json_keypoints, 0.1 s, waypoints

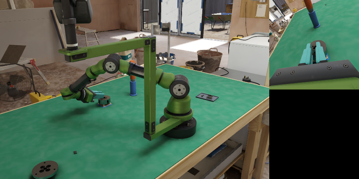R 474 102 69, 6 -94 -34, -98 0 -19, 15. Camera -605 806 596, 69 -62 -37, -67 -74 -3
{"arm": {"points": [466.5, 214.2, 109.0, 490.9, 101.5, 71.8, 456.7, 101.6, 65.3]}}

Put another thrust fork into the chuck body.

{"arm": {"points": [466.7, 212.5, 107.0, 483.5, 99.7, 68.2, 463.9, 99.9, 64.4]}}
